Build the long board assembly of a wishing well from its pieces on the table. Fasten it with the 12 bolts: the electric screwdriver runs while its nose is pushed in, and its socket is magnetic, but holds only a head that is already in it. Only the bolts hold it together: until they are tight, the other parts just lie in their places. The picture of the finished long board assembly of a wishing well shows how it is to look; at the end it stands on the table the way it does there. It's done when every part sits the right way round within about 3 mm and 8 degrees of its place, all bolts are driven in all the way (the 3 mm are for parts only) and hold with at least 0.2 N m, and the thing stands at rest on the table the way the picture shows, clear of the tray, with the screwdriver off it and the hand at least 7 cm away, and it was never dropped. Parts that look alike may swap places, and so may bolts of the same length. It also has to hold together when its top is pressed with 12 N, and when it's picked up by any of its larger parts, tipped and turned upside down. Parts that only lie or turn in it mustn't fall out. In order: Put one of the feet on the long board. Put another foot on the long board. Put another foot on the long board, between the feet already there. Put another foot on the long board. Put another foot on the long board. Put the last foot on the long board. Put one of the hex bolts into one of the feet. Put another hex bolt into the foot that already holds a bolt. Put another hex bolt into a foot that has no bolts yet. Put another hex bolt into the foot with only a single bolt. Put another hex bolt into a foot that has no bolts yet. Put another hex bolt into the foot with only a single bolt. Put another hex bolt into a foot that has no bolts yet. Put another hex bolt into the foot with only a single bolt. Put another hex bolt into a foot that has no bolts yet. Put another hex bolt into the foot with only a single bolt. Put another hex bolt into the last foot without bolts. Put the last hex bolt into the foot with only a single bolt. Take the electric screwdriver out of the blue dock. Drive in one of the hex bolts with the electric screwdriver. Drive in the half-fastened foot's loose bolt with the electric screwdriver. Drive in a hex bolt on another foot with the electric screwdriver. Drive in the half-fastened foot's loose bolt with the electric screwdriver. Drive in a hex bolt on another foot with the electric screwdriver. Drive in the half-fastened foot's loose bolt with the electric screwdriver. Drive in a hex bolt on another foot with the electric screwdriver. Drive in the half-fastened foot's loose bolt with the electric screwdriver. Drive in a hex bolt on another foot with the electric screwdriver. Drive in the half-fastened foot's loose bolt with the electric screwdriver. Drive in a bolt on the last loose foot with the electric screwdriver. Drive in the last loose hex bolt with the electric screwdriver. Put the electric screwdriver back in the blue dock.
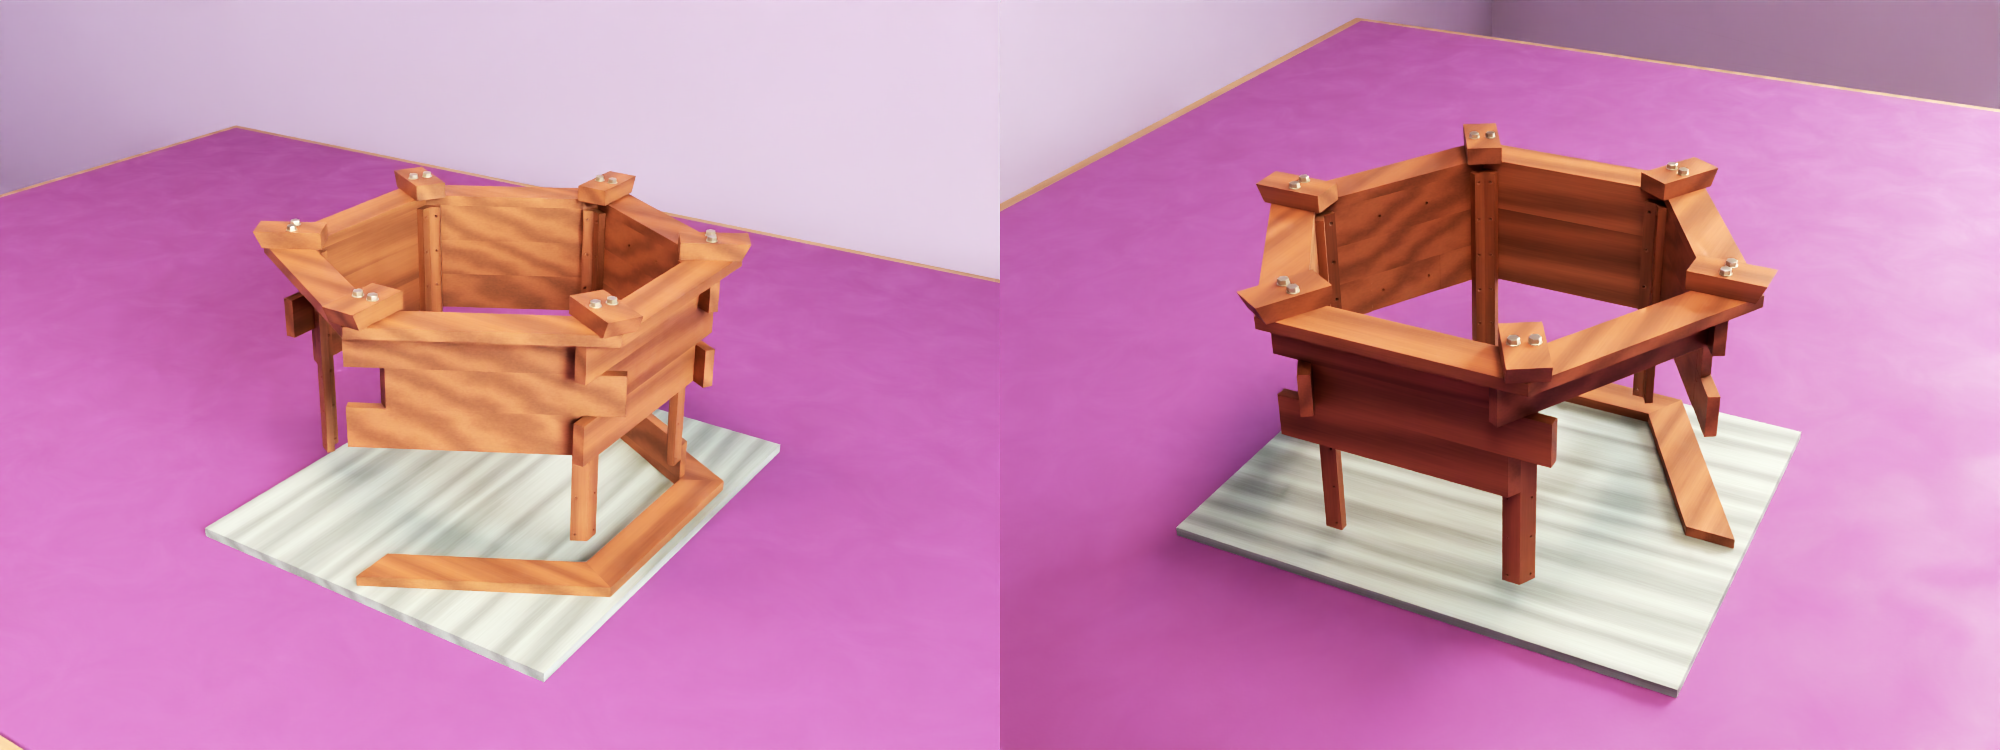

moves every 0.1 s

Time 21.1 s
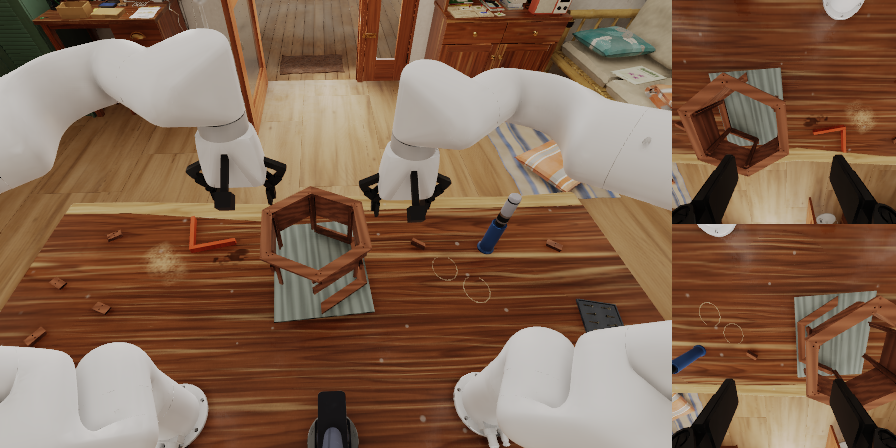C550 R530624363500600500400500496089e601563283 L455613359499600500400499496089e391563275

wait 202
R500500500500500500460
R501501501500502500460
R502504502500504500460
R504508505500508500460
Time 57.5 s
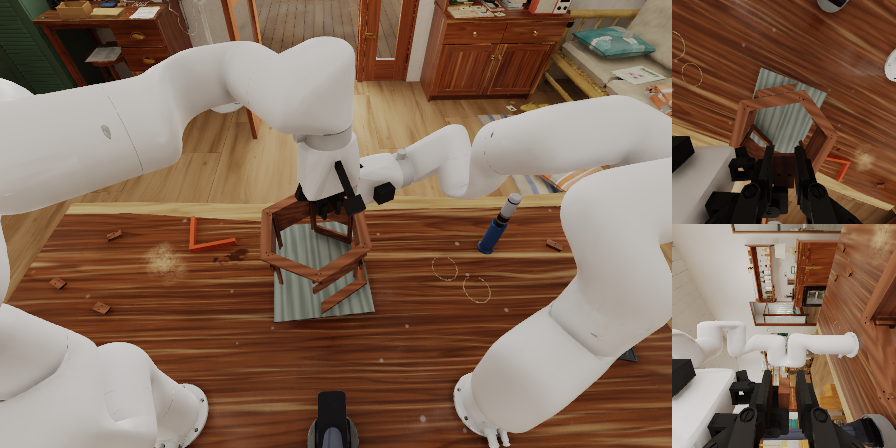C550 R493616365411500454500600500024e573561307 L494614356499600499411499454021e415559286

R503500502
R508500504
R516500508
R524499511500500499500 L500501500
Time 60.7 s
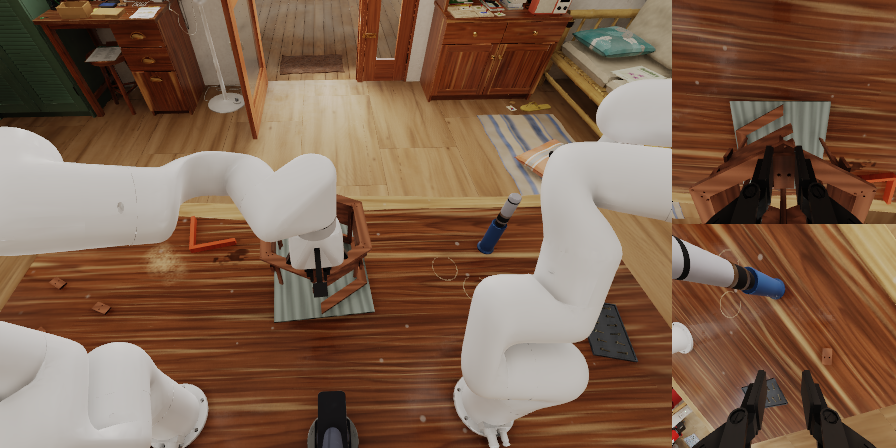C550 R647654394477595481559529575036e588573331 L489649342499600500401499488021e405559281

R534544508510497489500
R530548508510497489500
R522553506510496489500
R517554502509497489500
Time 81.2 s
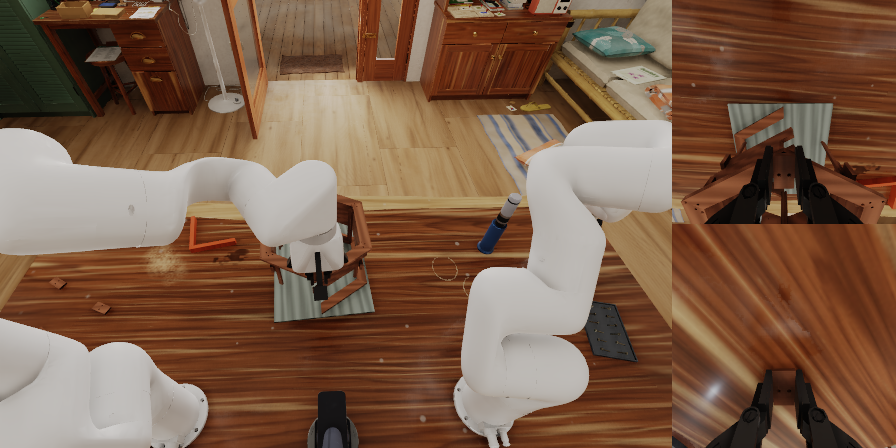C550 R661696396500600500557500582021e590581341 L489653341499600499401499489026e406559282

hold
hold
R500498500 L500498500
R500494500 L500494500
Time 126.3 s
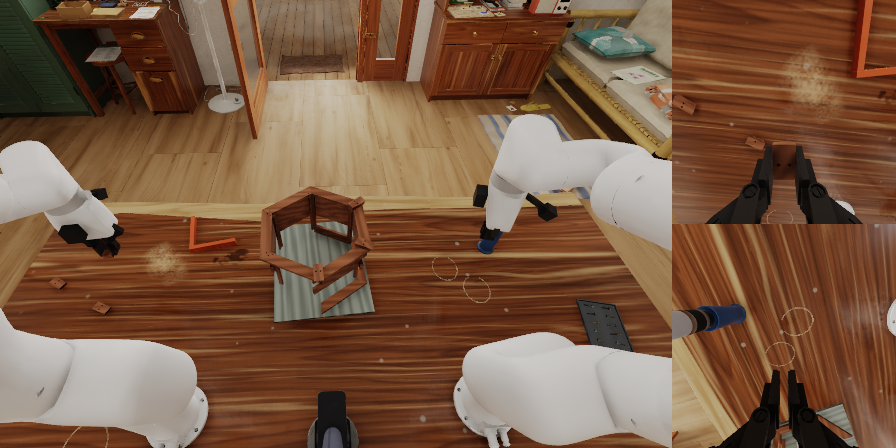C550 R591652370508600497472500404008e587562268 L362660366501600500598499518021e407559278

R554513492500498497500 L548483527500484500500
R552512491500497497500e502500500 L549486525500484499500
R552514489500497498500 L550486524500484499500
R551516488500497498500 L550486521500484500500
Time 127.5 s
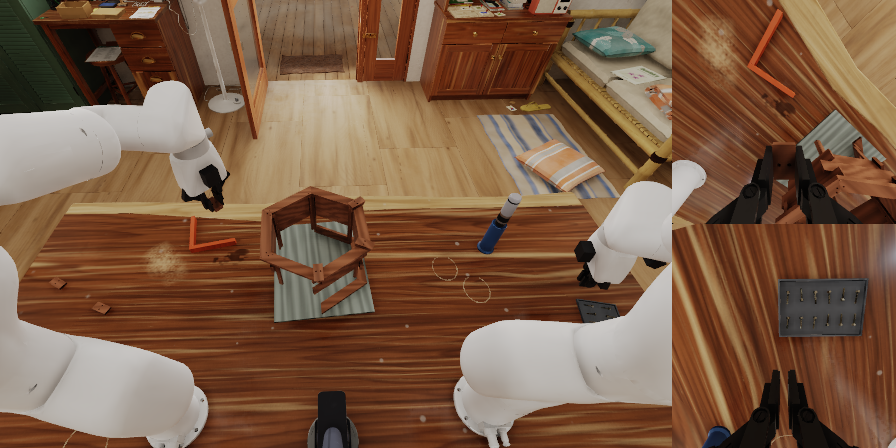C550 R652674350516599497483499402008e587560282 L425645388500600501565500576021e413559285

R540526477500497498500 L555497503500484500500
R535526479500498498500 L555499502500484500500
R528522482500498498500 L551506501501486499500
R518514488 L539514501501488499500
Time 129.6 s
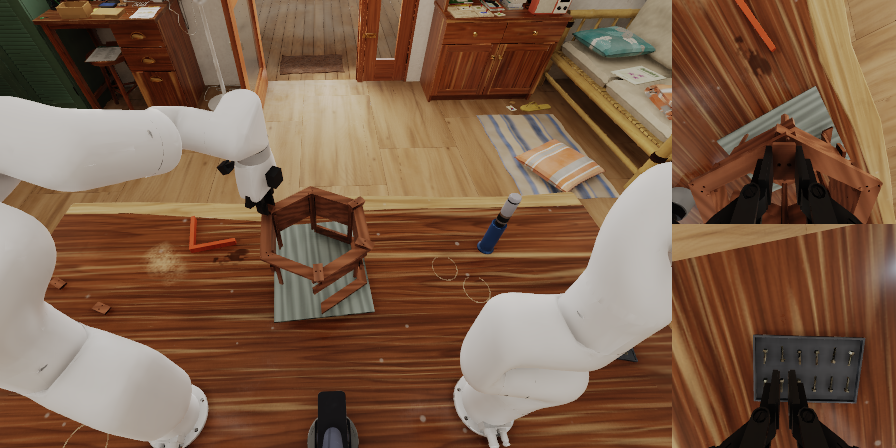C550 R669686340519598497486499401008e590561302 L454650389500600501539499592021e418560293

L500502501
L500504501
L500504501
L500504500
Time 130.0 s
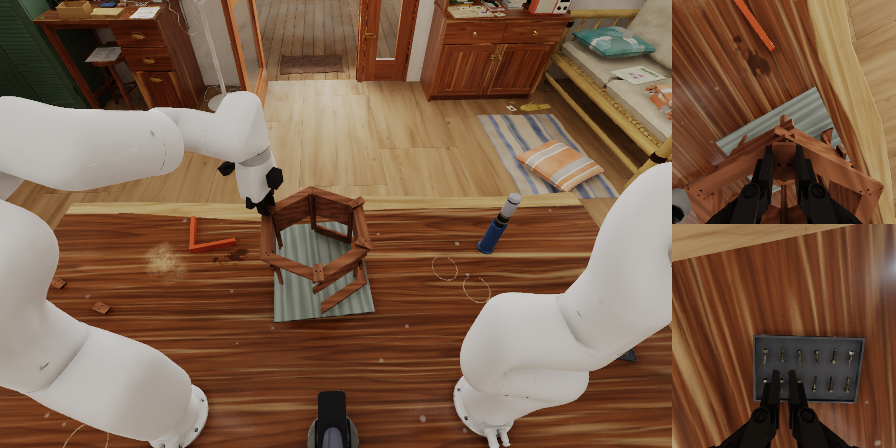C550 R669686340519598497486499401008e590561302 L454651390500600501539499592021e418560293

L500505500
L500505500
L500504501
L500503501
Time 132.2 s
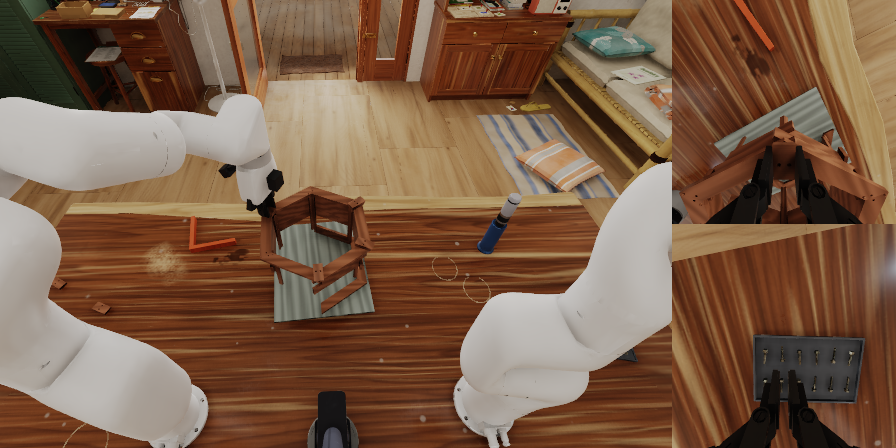C550 R669686340519598497486499401008e590561302 L454652390500600501539499592021e418560294

L501500500
L501502501
L500503500
L500503500
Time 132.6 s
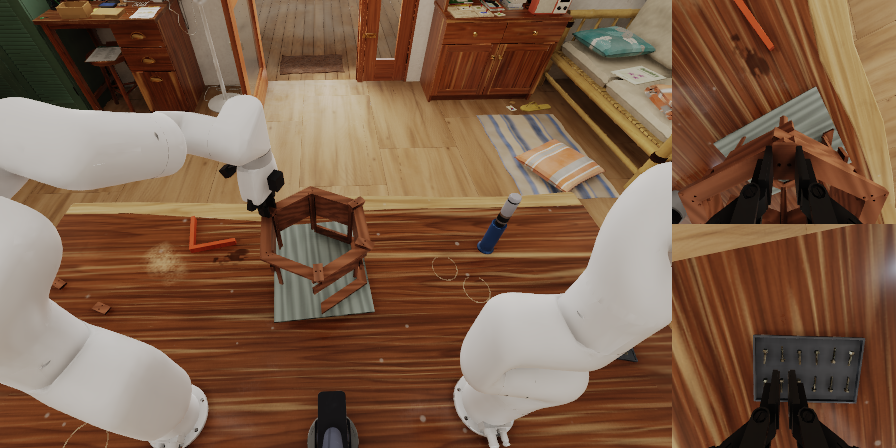C550 R669686340519598497486499401008e590561302 L454653390500600501539499592021e418560294

hold
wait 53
L500501500500500500514
L500501500500500500512
hold
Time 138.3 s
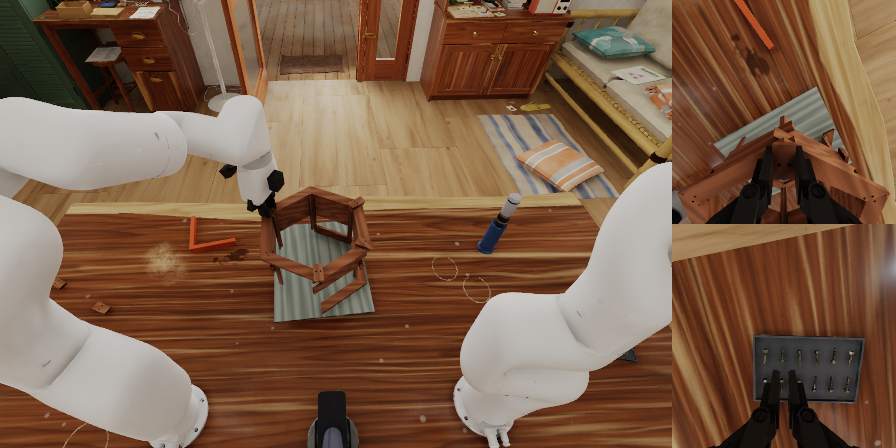C550 R669686340519598497486499401008e590561302 L454653390500600501539499592021e418560294

hold
hold
hold
hold
L500497500
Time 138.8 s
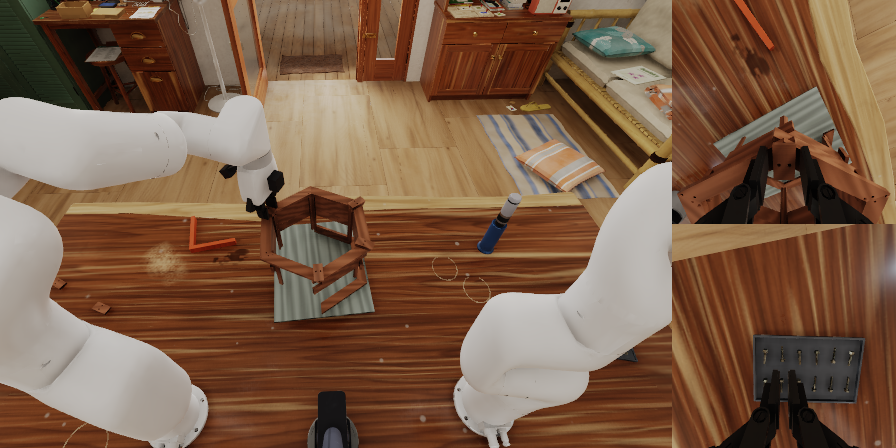C550 R669686340519598497486499401008e590561302 L454653390500600501539499592033e418560294

L500492499
L493482497
L484476494
L468481487500499500500
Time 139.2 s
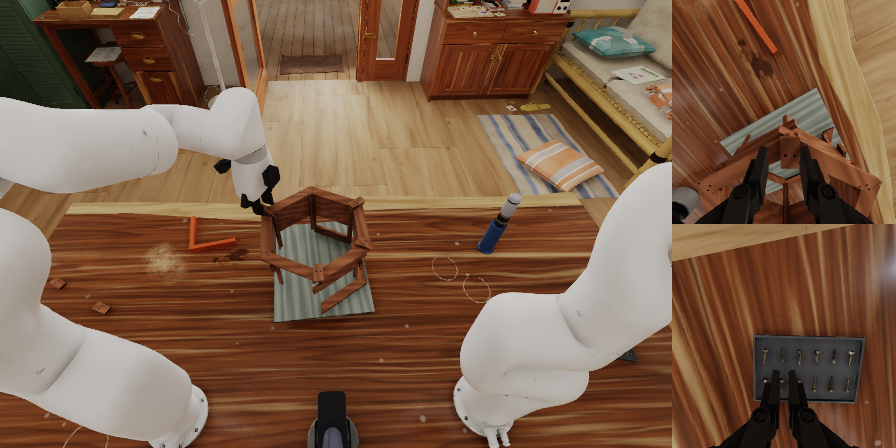C550 R669686340519598497486499401008e590561302 L451647389500600501539499592033e417559290

L457493480
L447502478
L445504478500499500503
L446508478
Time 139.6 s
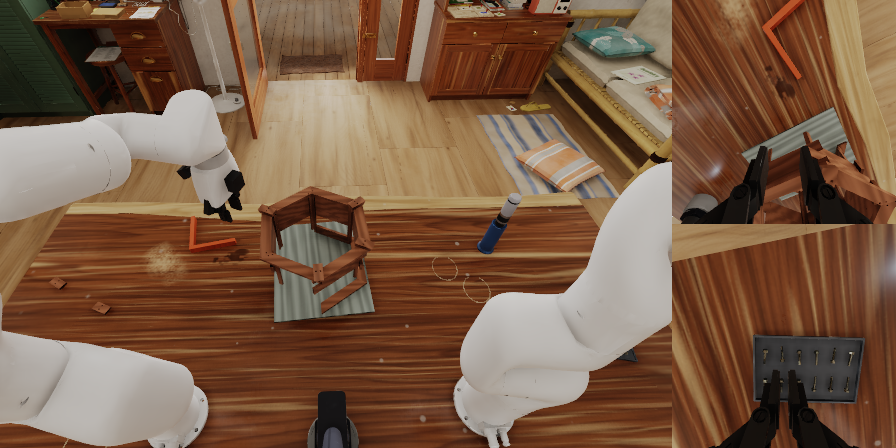C550 R669686340519598497486499401008e590561302 L432646380500600501539499592033e412559278

L447510479
L447513478499499501500
L449513478
L448515478
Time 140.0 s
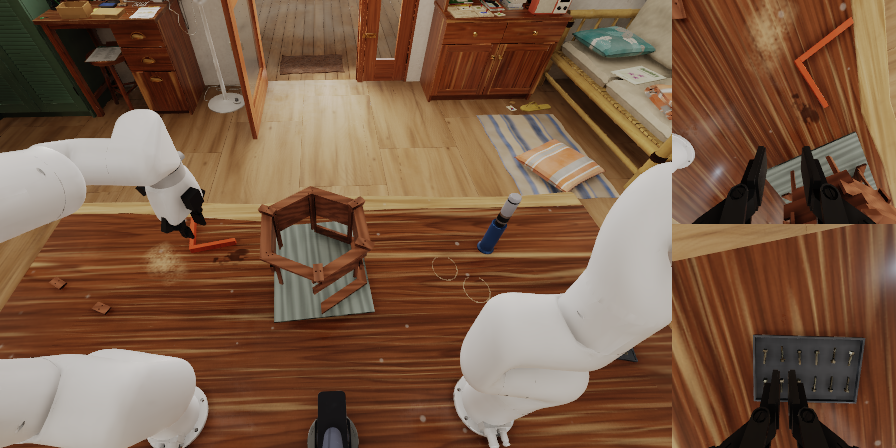C550 R669686340519598497486499401008e590561302 L410651371500600501538499593036e410560268

L448517477500499500500
L452518478
L452519479
L452520479500499501500
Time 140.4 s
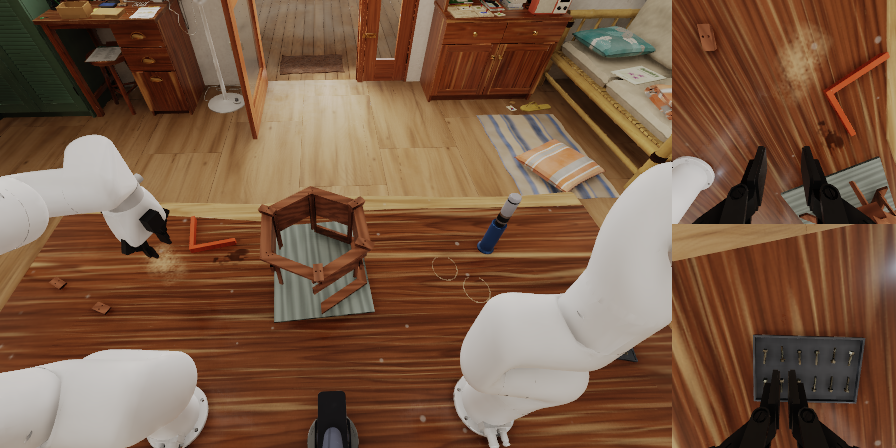C550 R669686340519598497486499401008e590561302 L390658362500600501537499593036e410561264

L450521478
L450521479500499500500e496499505
L450521480
L452522480500499501500
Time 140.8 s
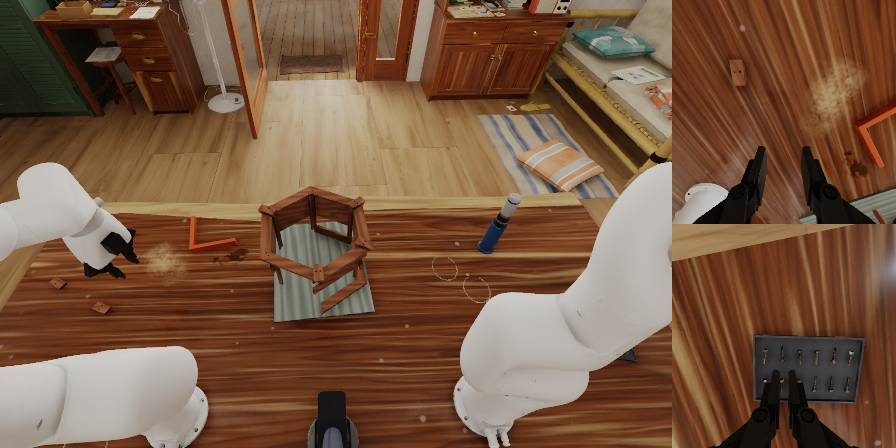C550 R669686340519598497486499401008e590561302 L369666353501600501536499593036e409561266

L455523479500499501500
L455529478
L458534480
L469535486500499501500
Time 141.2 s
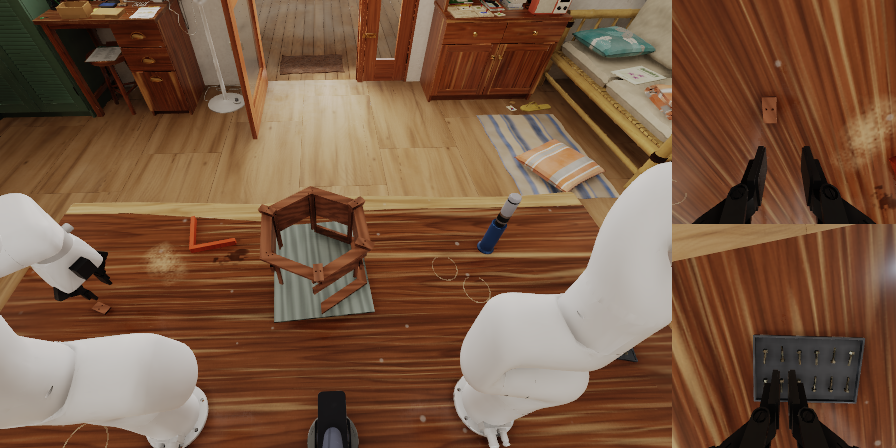C550 R669686340519598496486499401008e590561302 L352678345501600500535499594036e406559277

L479532492
L490523498
L495514499
hold
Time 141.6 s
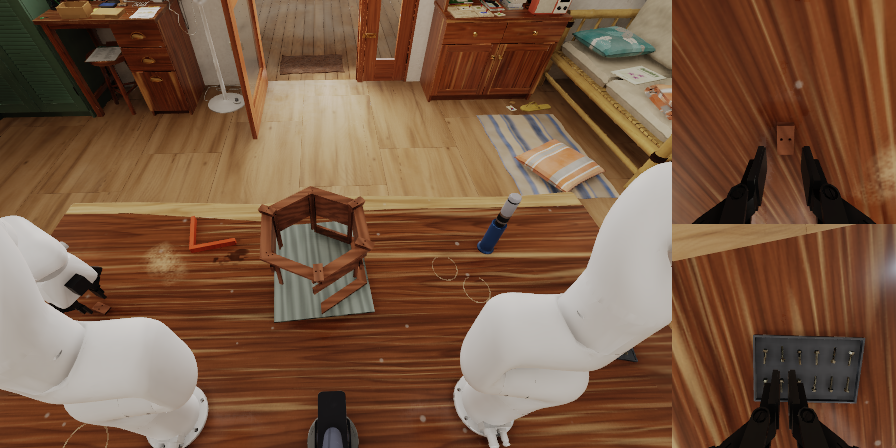C550 R669686340519598496486499401008e590561302 L346688342500600500534499594036e404560289

hold
L501501501
hold
hold
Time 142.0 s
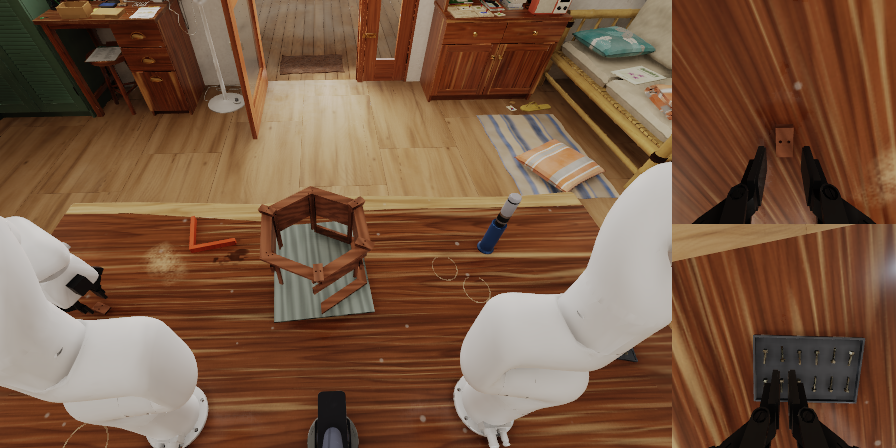C550 R669686340519598497486499401008e590561302 L346688342500600501534499594036e404560290

hold
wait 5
L500502500
L499504500
L499510500
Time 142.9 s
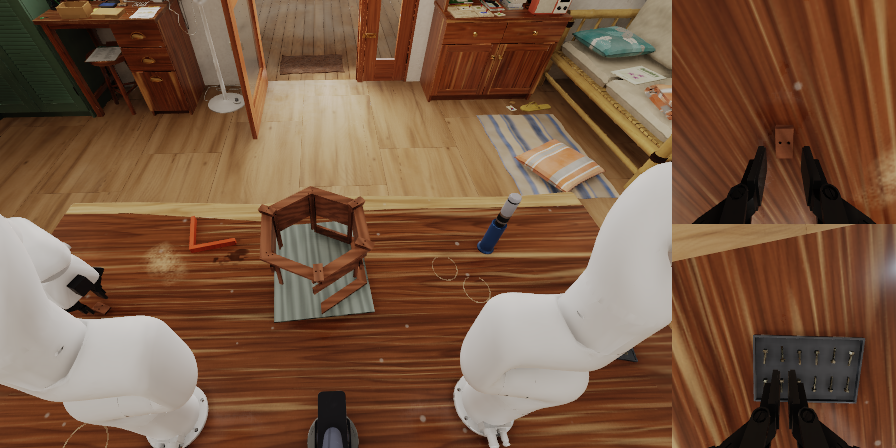C550 R669686340519598497486499401008e590561302 L346689342500600501534499594036e404560291

L499514501
L501516500
L500514500
L500510500
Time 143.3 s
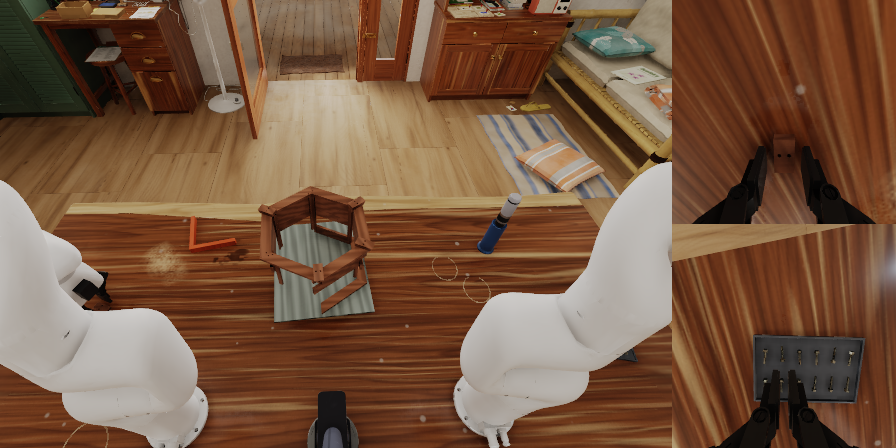C550 R669686340519598496486499401008e590561302 L345695343500600501534499594036e403561298

L500506500
hold
L500501500
hold
L500500500500501500464
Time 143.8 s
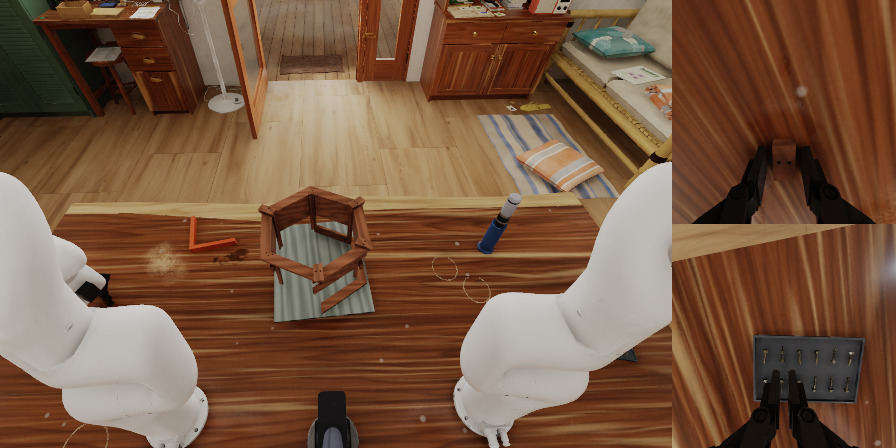C550 R669686340519598496486499401008e590561302 L345697343500600501534499594036e403562300

hold
L500500500500500500500
hold
hold
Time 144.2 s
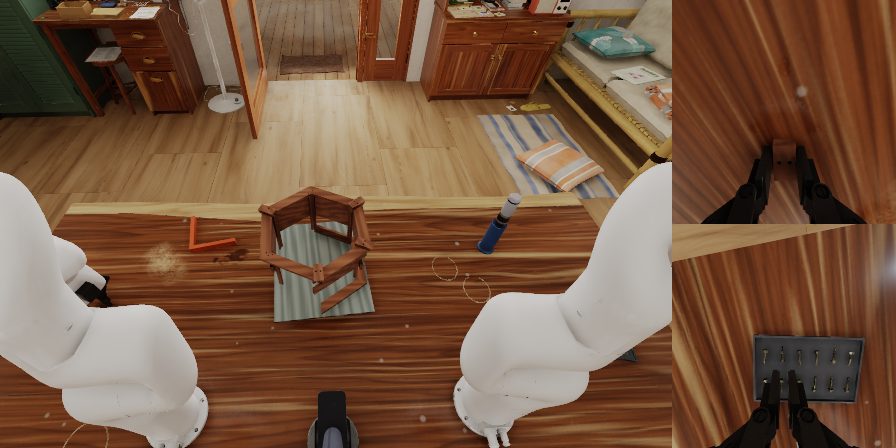C550 R669686340519598497486499401008e590561302 L345697343500600501534499594021e403562300

hold
hold
hold
hold
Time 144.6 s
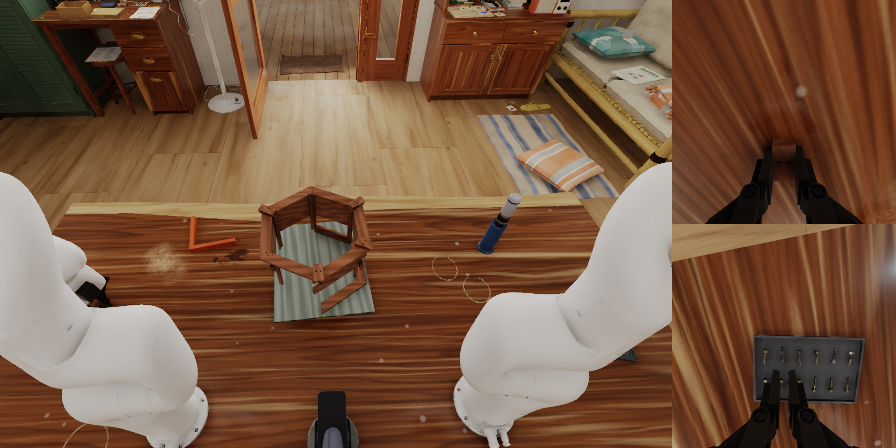C550 R669686340519598497486499401008e590561302 L345697343500600501534499594021e403562300

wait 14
L500499500
L500495500
L500489500500501500500
L501480501500503500500
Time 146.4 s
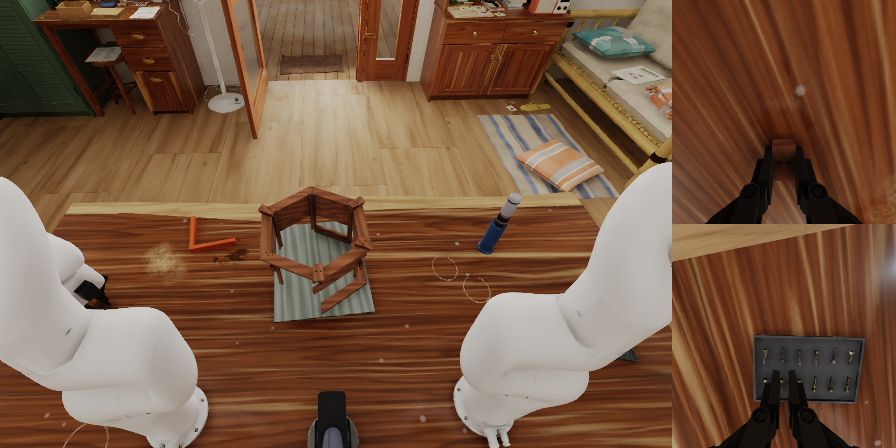C550 R669686340519598497486499401008e590561302 L345694343500600501535499594021e403561298

L505473501500506499500
L514469502500512499500
L523469502500517500500
L530471504499520500500
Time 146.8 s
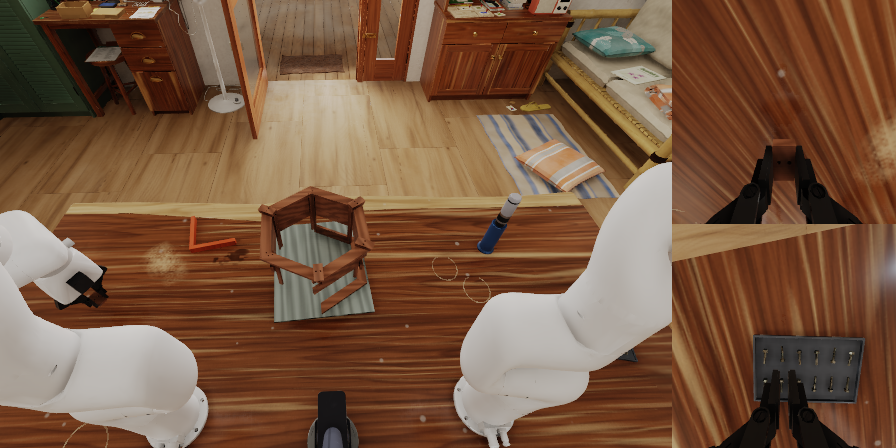C550 R669686340519598497486499401008e590561302 L351683343500600501549499587021e405559280

L532475503499520500500
L534477505499520499500
L535478505500520499500
L536479506500521500500e499509467
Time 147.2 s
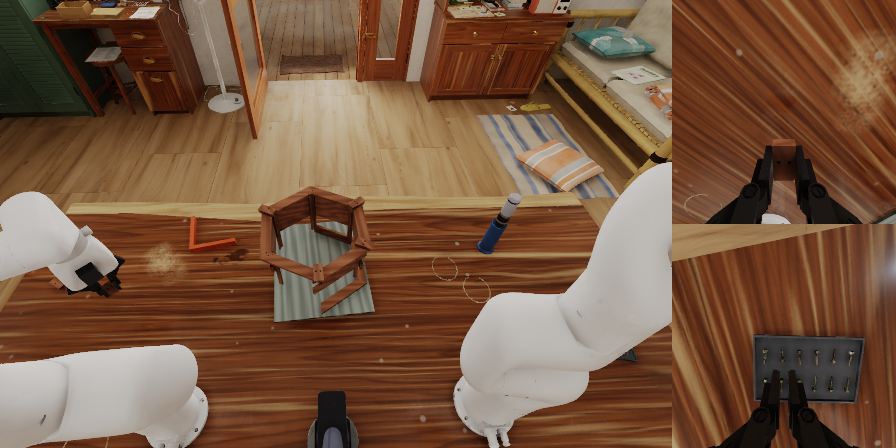C550 R669686340519598497486499401008e590561302 L364673345500600501571499570021e408562263

L536482504499520500500
L538482504499520499500
L538482504500520499500
L539482504500521499500
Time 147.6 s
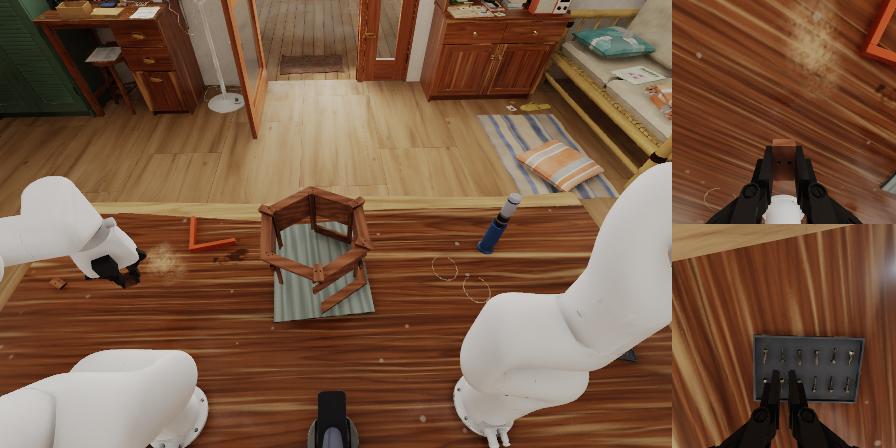C550 R669686340519598497486499401008e590561302 L379665347500600501588500547021e407566251

L538483505499520499500
L539482505499520499500
L539483505500520500500
L538484505500520500500
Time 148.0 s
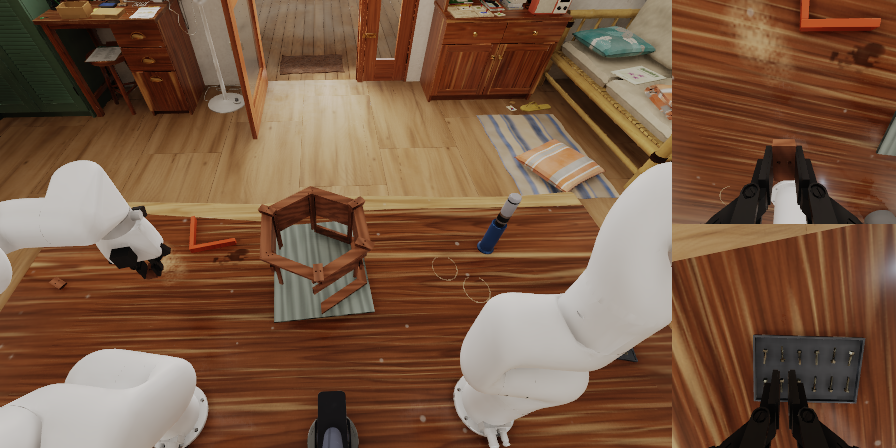C550 R669686340519598497486499401008e590561302 L394658349500600501598500520021e404569246

L539486506500520499500
L540486506500520499500
L540486504499520499500
L539486505499520499500e486498510
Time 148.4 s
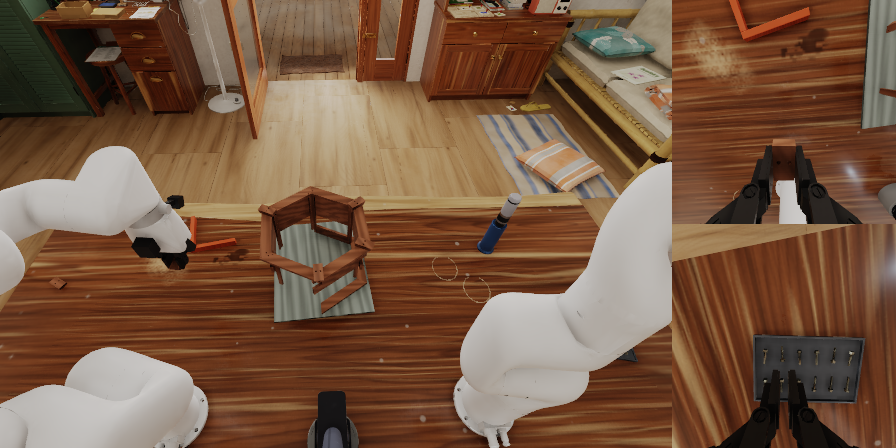C550 R669686340519598496486499401008e590561302 L410652351500600501600500492021e399570246

L539487505500520500500
L539488506500520500500
L539490505500520500500
L540490505499520499500
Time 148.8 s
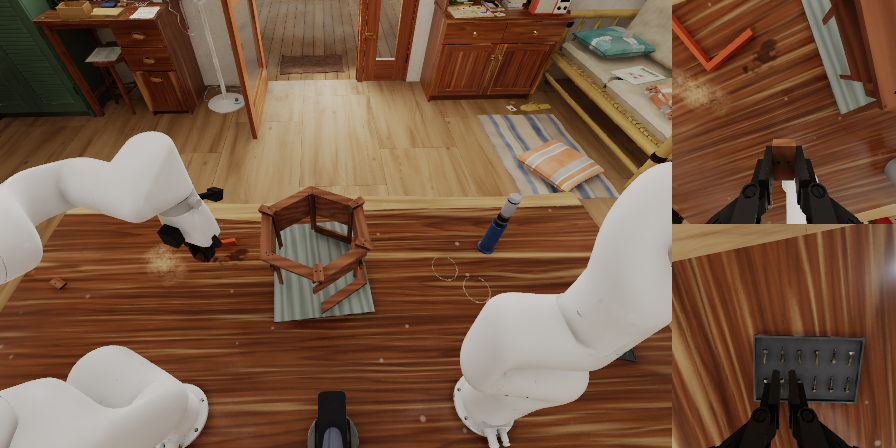C550 R669686340519598496486499401008e590561302 L426647353500600500593501463021e395568252

L539491505500520499500
L541492505500520499500
L541495505500520500500
L541497505500519500500
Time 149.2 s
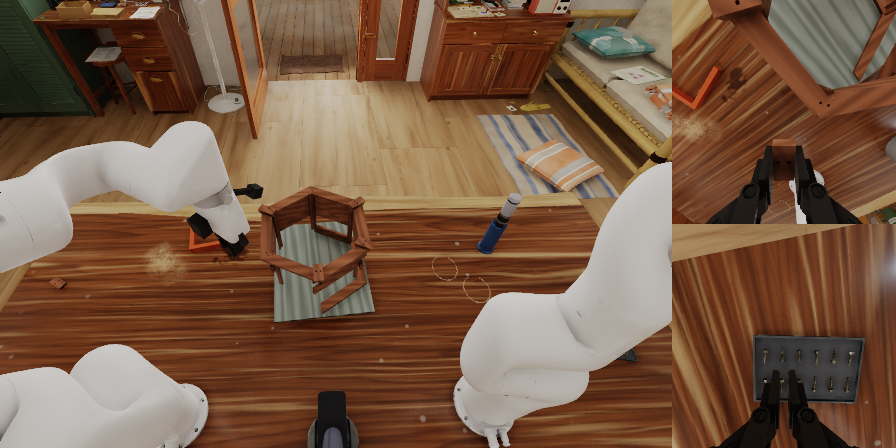C550 R669686340519598496486499401008e590561302 L443644355500600500579500438021e396564261

L539502505500519500500
L531510504500517499500
L522516503500514499500
L511514502
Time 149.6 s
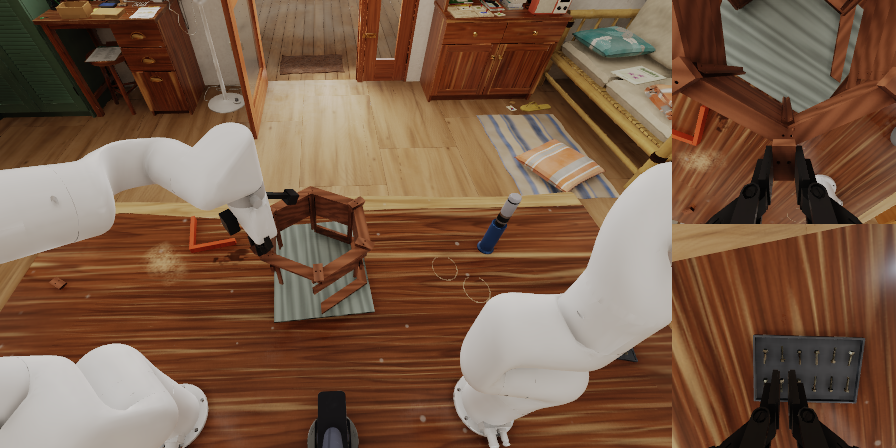C550 R669686340519598496486499401008e590561302 L456647357500600500562500421021e400561270

L503509501
hold
L499502500500500500500
L499500500
hold
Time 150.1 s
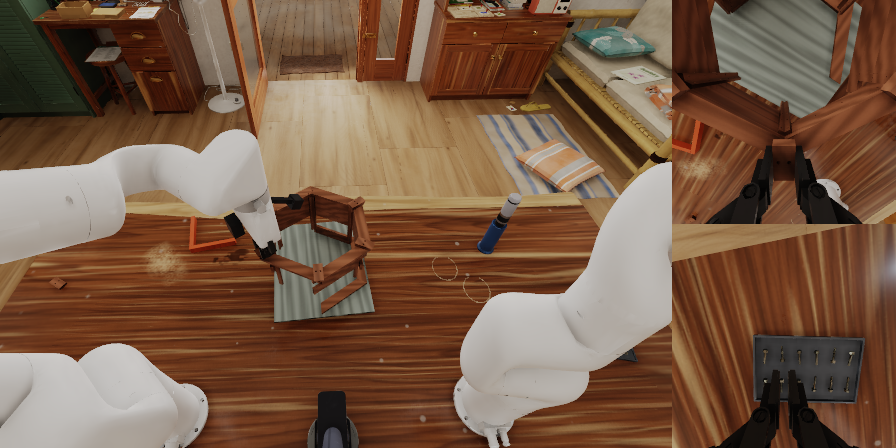C550 R669686340519598496486499401008e590561302 L457650357500600500560500420021e401561270

hold
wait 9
L500501500
L500503500
L500504500
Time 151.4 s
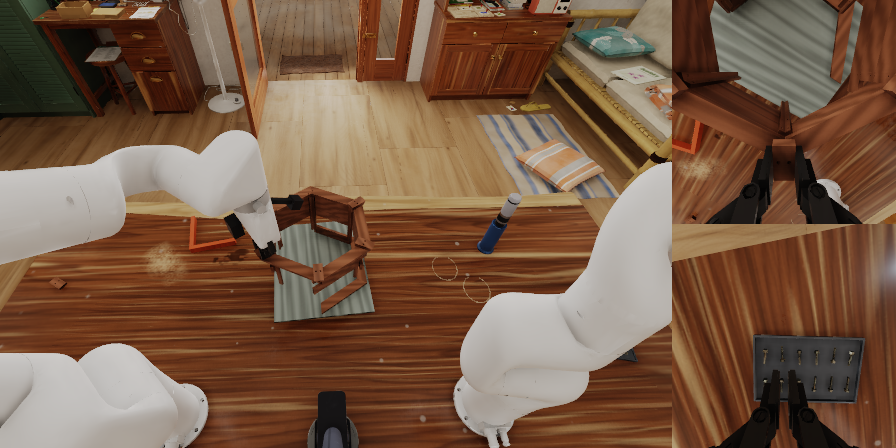C550 R669686340519598497486499401008e590561302 L457650357500600500560500420021e401561271

L500505500
L501505501
L500506500
L500504500
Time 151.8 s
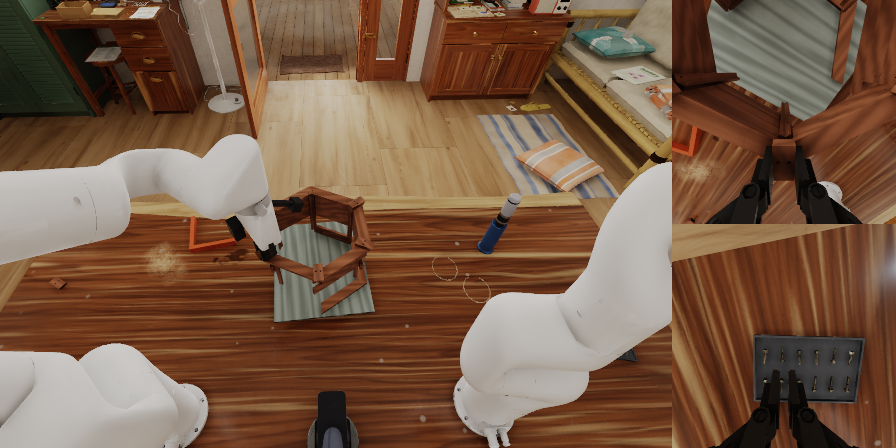C550 R669686340519598496486499401008e590561302 L457652357500600500560500420021e402561271

L500504499
L500503500
L499504500
L499499500500500500500
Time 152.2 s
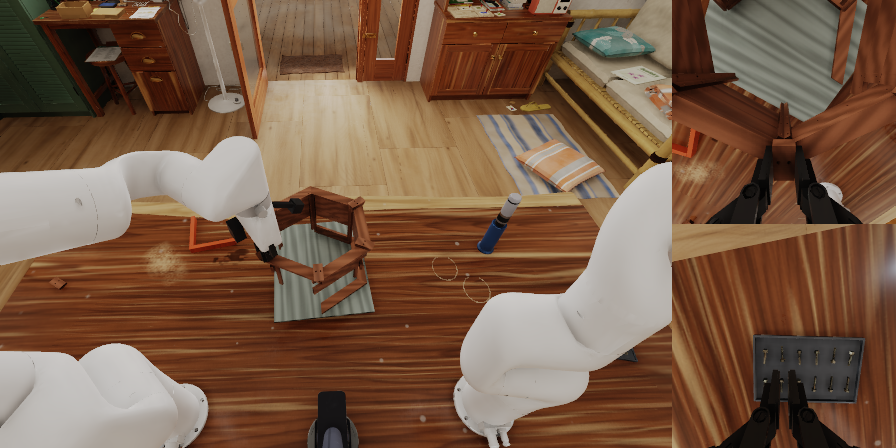C550 R669686340519598497486499401008e590561302 L457653357501600500560499420021e402561271

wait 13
L500501500
hold
hold
L501501500
L501502500
